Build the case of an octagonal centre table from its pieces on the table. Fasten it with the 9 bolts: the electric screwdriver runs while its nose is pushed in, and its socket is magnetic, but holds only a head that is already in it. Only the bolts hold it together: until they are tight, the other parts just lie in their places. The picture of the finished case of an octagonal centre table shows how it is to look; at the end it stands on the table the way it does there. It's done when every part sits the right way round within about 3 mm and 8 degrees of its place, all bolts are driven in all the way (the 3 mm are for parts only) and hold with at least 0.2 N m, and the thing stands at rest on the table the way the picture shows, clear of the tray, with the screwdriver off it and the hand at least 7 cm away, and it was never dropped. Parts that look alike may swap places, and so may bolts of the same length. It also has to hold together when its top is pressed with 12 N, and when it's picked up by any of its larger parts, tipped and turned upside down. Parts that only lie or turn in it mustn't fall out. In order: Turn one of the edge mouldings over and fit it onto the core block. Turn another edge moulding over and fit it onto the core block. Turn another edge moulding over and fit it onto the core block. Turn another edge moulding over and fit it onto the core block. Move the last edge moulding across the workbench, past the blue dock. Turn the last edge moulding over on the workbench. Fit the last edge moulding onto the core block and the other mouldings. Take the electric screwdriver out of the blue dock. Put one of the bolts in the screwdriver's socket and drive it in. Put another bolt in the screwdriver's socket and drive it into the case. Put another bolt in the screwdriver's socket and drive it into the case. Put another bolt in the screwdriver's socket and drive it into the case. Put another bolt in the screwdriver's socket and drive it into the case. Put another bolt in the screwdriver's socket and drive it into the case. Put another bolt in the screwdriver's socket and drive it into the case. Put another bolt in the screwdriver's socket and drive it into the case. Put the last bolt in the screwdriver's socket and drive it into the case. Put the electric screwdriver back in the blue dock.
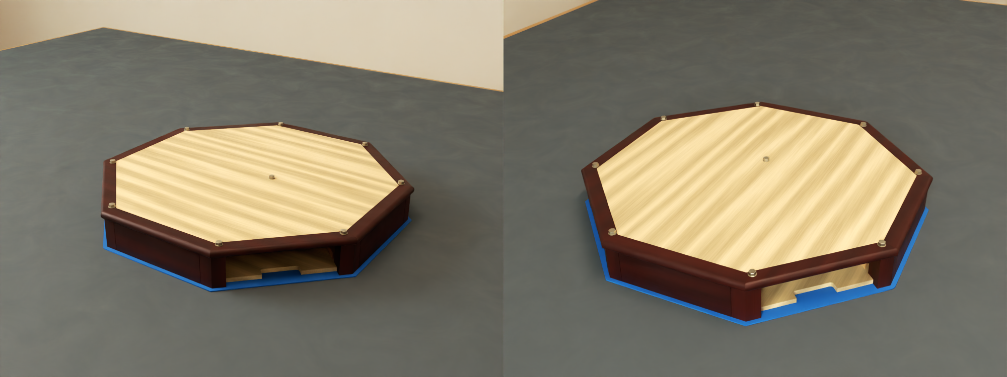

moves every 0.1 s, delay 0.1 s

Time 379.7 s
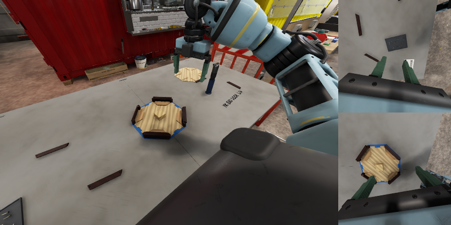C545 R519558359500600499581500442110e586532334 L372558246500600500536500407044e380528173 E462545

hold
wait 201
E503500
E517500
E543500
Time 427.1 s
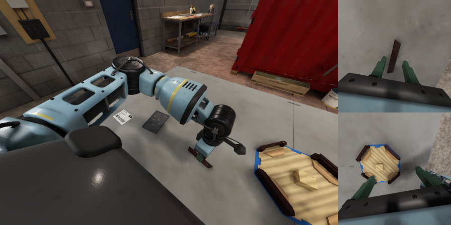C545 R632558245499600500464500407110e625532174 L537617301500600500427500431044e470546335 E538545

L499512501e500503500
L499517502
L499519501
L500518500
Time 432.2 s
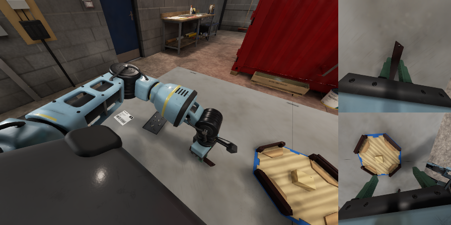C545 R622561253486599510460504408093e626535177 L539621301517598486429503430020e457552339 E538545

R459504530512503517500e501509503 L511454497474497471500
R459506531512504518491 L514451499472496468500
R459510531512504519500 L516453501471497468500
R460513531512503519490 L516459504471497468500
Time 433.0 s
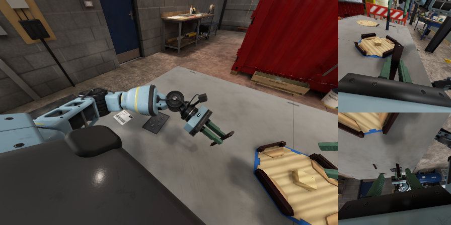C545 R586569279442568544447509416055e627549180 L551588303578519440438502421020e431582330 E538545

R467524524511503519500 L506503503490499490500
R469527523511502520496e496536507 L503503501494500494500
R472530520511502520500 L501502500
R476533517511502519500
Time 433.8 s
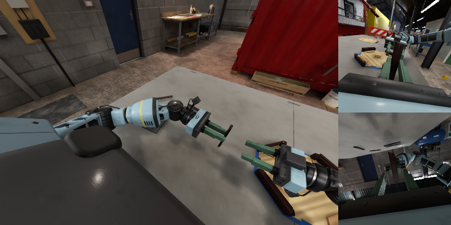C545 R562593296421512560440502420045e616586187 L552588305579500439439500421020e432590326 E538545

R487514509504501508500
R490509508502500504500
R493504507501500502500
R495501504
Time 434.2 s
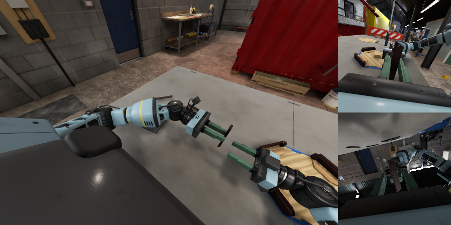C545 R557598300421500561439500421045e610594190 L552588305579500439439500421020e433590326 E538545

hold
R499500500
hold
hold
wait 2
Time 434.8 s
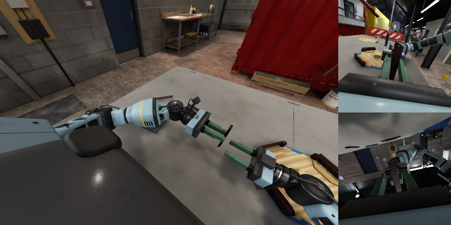C545 R556599301421500561439500421045e610594191 L552588305579500439439500421020e433590326 E538545

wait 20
R499500501
R497500503
R495500505
R492500508
R490500509
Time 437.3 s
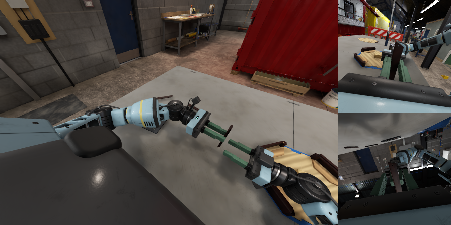C545 R555599302421500561439500421045e609595193 L552588305579500439439500421020e433590326 E538545

R490500509
R492500508
R494499506
R497499503
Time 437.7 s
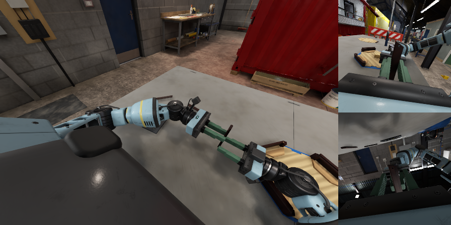C545 R551599306421500561439500421045e608595197 L552588305579500439439500421020e433590326 E538545

R499500501
hold
R500500500500501500470
hold
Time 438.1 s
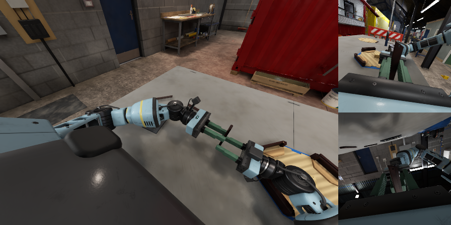C545 R550598307421500561439500421045e608595197 L552588305579500439439500421020e433590326 E538545

hold
hold
hold
R500500500500500500491
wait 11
E496500
E479502
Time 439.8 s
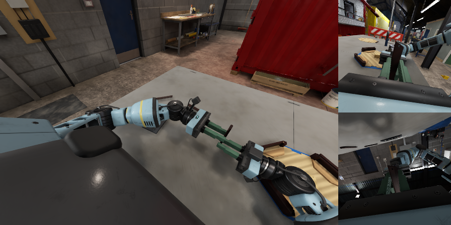C545 R550598307421500562438500421020e608595197 L552588305579500439439500421020e432590326 E538545

E450504
E417506
E387508
E364509
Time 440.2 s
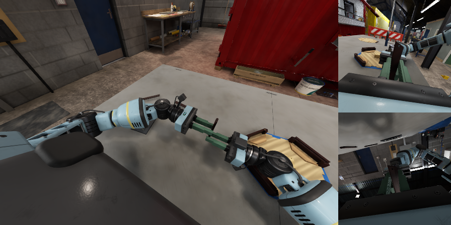C546 R530598316409500541459500409020e612595223 L533588315591500459459500409020e412589307 E524546

E352510
E352510
E363510
E385508
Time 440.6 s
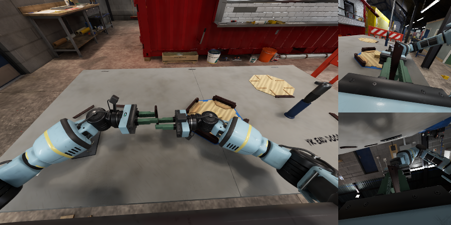C549 R474597316402500479521500402020e595594290 L477587317598500521521500402020e383589239 E488548

E415506
E450503
hold
hold
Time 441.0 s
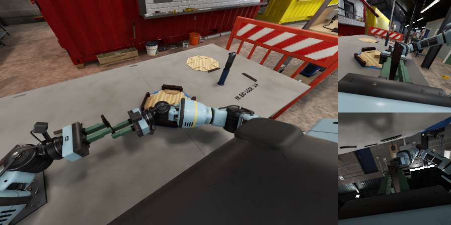C550 R445597301416500446554500416020e567594319 L447586302584500555555500416020e387588196 E467550

hold
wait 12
L500500500500500500507
hold
L500500500500500500515
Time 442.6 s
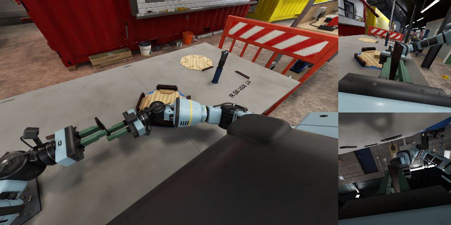C550 R444597300417500445555500417020e566594320 L446586302583500556556500417020e388588195 E466550

L500500500500500500507
L499500500500500500504
L496500498
R501500501 L493500495500500500514
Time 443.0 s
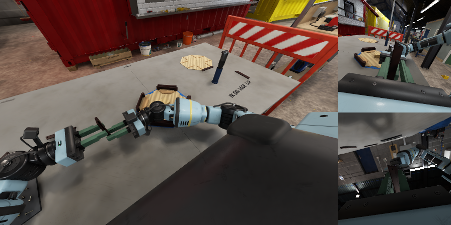C550 R444597300417500445555500417020e566593320 L446586302583500556556500417036e388588194 E466550

R502500501500500499500 L489498492500500501500e494492491
R505500502499500497500 L485496489499500503500
R509499504496500494500 L480491486497500507500
R512498507493501489500 L477487483495500511500
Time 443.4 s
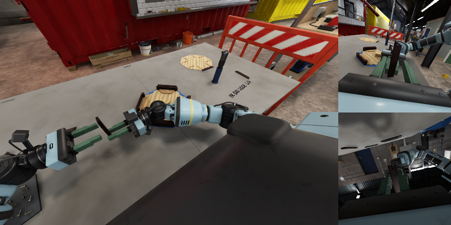C550 R445597301417502445555497417020e568591321 L440585297583504556556500417043e384582189 E466550

R517498509490502482500e517468517 L476482481493501516500
R521498510487503477500 L475479479491502521504
R524498512484505472500 L471476476489502525500
R525499512482507468500 L468477472488502527500
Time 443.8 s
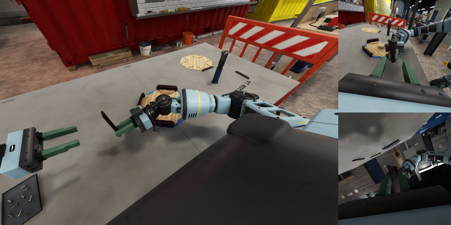C550 R453596305417517447546467418020e576575329 L429577289579532552554506416047e377563182 E466550

R526500512482510466500 L465480468487503527497
R526502512482513466500 L462485466486503527500
R526502512482515467500e509447507 L460488465487504527500
R527503512483517468500 L458490463486505527500e499475494
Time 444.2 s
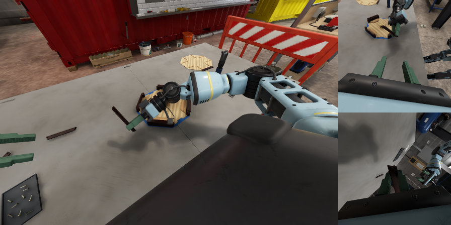C550 R465596310424544452506431428020e582552334 L413568274559570540547510412044e374549178 E466550

R527504512485519468500 L458493463485505527500
R526504513486521469500 L458495464485506527500
R526506513486523470500 L459499464485506525500
R527505513488525470500 L461499467486505522500
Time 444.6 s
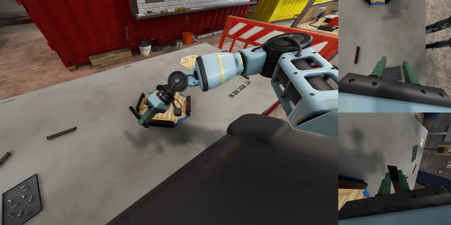C550 R477598316436567461452427452020e584533333 L395566258527594518537508407044e375541176 E466550

R527506513490527471500e497465494 L469499473489504518500
R528507514492529473500e500478495 L477499480491504514500
R528508513493530474500e504492497 L485500487493503509500
R527508513495531475500e505501499 L492500493496502505500
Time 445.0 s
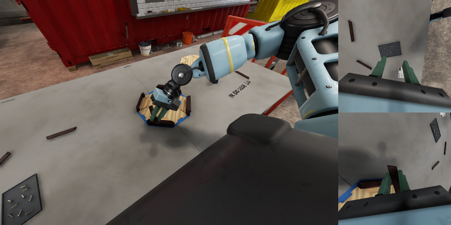C550 R489601322455585474413451491020e585523331 L382565247503600503530502405044e375540174 E466550

R527510513497532476500e506508500 L496502497
R527510514499534478500e505511501 Le500498499
R526511513501534480500e503514502
R524512513503533481500
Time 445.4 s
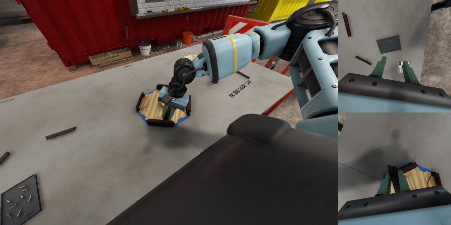C550 R502605328477596488409483539020e587527331 L381564246500600500529500404044e375538174 E466550

R521516510503530484500
R516516508504524488500e492506504
R512517505503518491500e495513504 L500500500e500499500
R508515504503512494500
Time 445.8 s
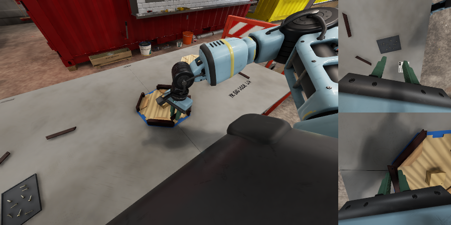C550 R510613332496600499431498572020e584530333 L381566246500600501529501404044e375539174 E466550

R505511502501506496500
R501503501501502499500
R501504500
hold
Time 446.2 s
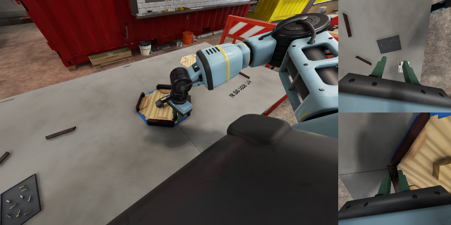C550 R512615333500600501437500578020e583530333 L381564246501600500529500404044e375538174 E466550

hold
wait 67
R500501500
R500502501501500501500
R500504502503500502500
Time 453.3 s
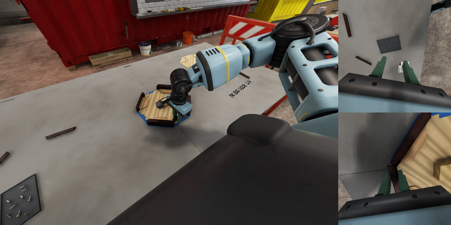C550 R512615333500600502437499578020e583530333 L381564246501600500529500404044e375538174 E466550

R500505501503500502500e504508500
R500506501502500501500
R501506501e502509501
R500505501501500500500
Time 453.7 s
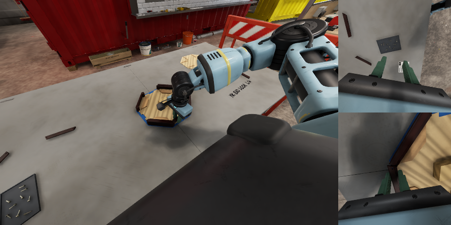C550 R512618334498600505437495577020e585534333 L381564246501600500529500404044e375538174 E466550

R500504501
R499503500
R499501501
R499501501
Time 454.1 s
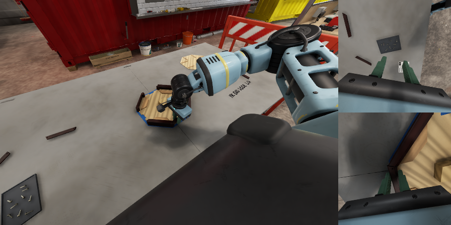C550 R512620334498600505437495577020e584535333 L381565246501600500529500404044e375538174 E466550

hold
R500502500
hold
R500500500
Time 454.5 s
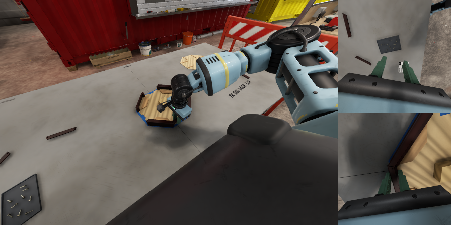C550 R512620334498600505437495577020e584535333 L381565246501600500529500404044e375538174 E466550

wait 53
R500500500500500500504
hold
R500500500500500500514
hold
R500500500500500500493
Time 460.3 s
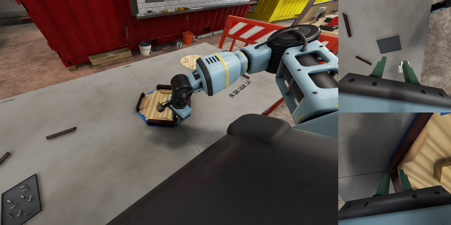C550 R512620334498600505437494577034e584535333 L381565246501600500529500404044e375538174 E466550

R499499500
R499496500
R500492500500500500505
R500486500500500500506
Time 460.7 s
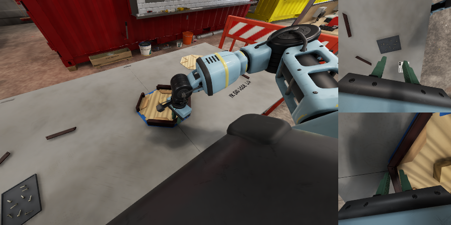C550 R512619334498600505437495577027e584534333 L381565246501600500529500404044e375538174 E466550

R500480500
R501476500
R501476499
R500479499
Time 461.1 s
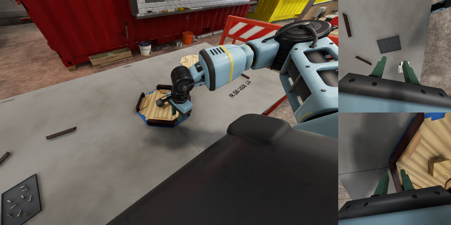C550 R512609334498600506437494577033e587531332 L381565246501600500529500404044e375538174 E466550

R500484500
R500489500
hold
hold
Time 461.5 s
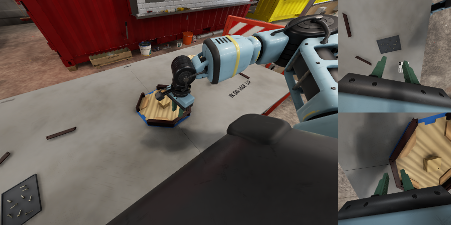C550 R512603334498600505437494577033e588529331 L381565246501600500529500404044e375538174 E466550

hold
hold
hold
B504498500
B515494500
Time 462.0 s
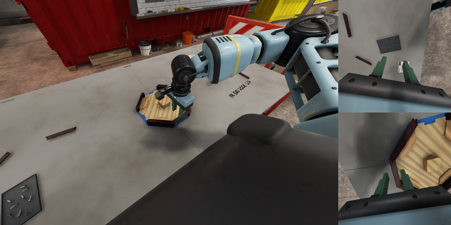C550 R512603334498600505437494577033e588529332 L381565246501600501529500404044e375538174 E466550

R500501502 B530489500
B541485500
B545483500
B542484500
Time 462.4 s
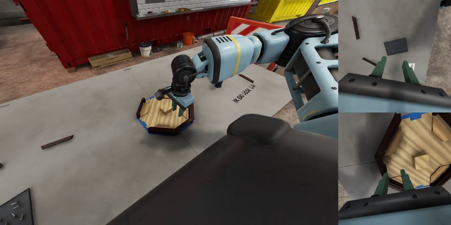C550 R512603334498600505437495577033e588529330 L381565246501600500529500404044e375538173 E466550

B532488500
B516494500
hold
hold
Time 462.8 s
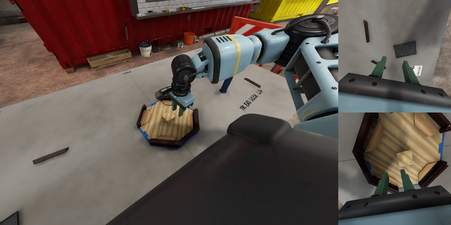C550 R512603334498600505437495577033e588529330 L381565246501600500529500404044e375538173 E466550

hold
hold
hold
hold
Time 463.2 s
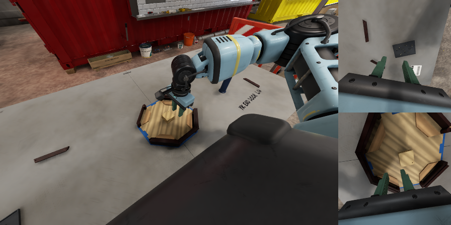C550 R512603334498600505437495577033e588529331 L381565246501600500529500404044e375538173 E466550

hold
hold
hold
hold
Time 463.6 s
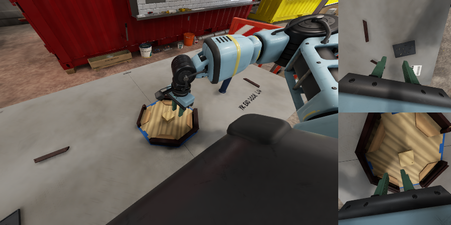C550 R512603334498600505437495577033e588529331 L381565246501600500529500404044e375538173 E466550

hold
E509499
E532497
E564494
E597491
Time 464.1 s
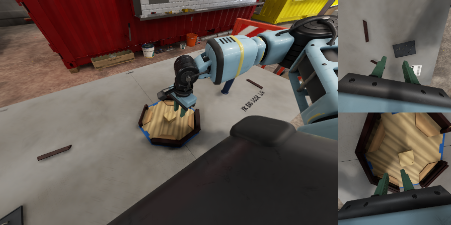C550 R519603333498600505443495582033e595529324 L382565255501600500522500402044e371538183 E471550

E622489
E635488
E635488
E621489
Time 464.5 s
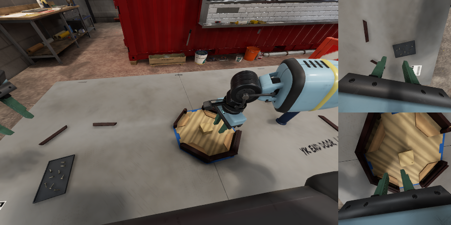C547 R569604310501600506491495599033e630530265 L411566311501600500470500404044e365539254 E501547

E595491
E560494
hold
hold
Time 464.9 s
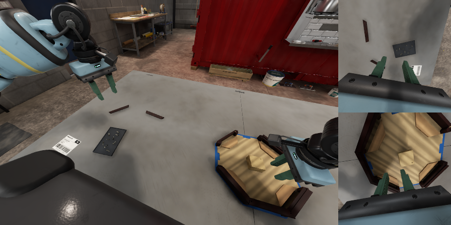C545 R595605278503600505531495595033e634531212 L449567339501600500436500423044e386540305 E523545

hold
hold
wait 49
L501499500500499500500
L503497502500495500500
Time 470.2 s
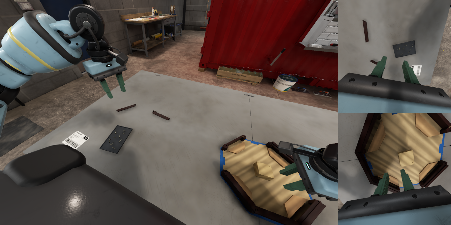C545 R596605275503600505533495594033e633531209 L452567340501600500434500425044e387540308 E525545

L506495504500491500500
L510493507500484500500e509491506
Re500500500 L515492510500477500500e513485508
L520492515500470500500e518482510
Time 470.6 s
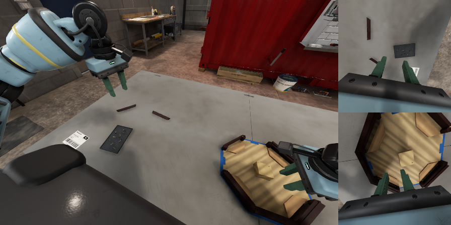C545 R596606276503600505533494594033e633532210 L455565343501600500450500413044e392538311 E525545

Re500503499 L524494518500464500500
L527498519501461500500e526491513
L527505519500459500500
L527507518501459499500
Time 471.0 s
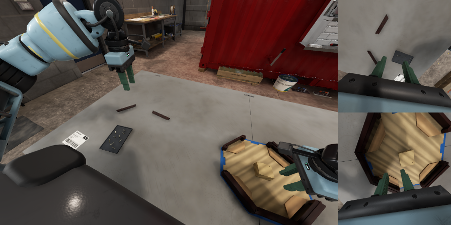C545 R596604275503600505533495594033e633530209 L466562350500600499503499400044e403531316 E525545

L526518517500459500500
L523523517500459500500
L521526516501459500500
L518528514501459500500e517506506
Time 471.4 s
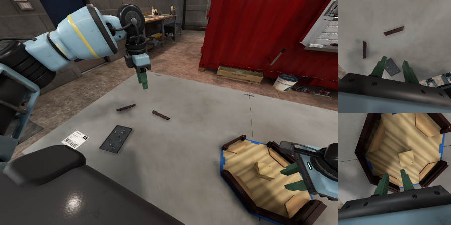C545 R596604275503600505533494594033e633531209 L476570358501600499562499422044e413533320 E525545

Re500498500 L517530512500459500500
L515530512500459500500e515510505
Re500495501 L514530512501459499500
L510538508500459500500e511518504
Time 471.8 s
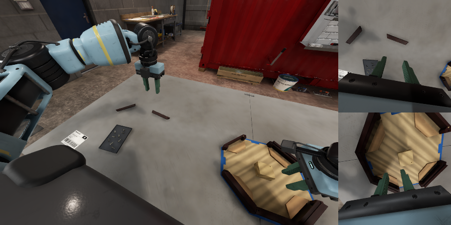C545 R595603275503600504533495594033e633529209 L484581363501600499596499473044e419535322 E525545

Re500496501 L511532508501459500500
L507540505500459500500
L506537504501459500500
L505532504501461500500
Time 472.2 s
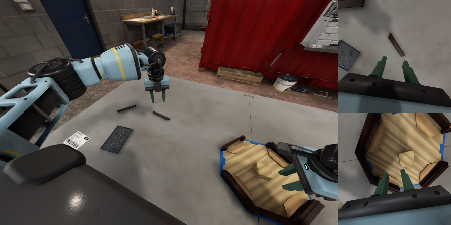C545 R596606276503600504533495594033e633532210 L488600367501600500593499535044e424546324 E525545

L505532503500463500500
L504528503500468500500
L504523502500475500500
L502516501500483500500
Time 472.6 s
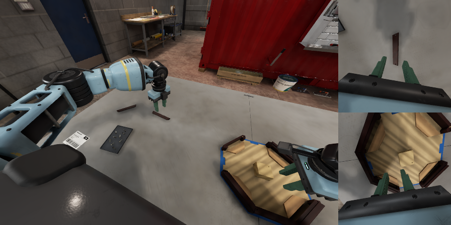C545 R596606276503600505533495594033e633532210 L490614368500600500563500578044e427552324 E525545

L501510500500489500500
L500504500
hold
L500500500500500500500
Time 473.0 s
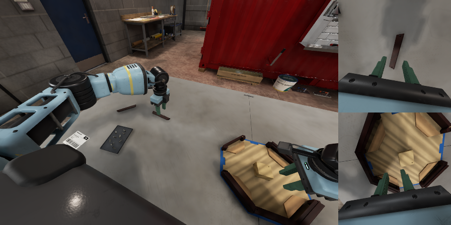C545 R596606276503600505533495594033e633532210 L491617368500600500552500586044e428554324 E525545

hold
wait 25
L500503500
L500507500
L499513500
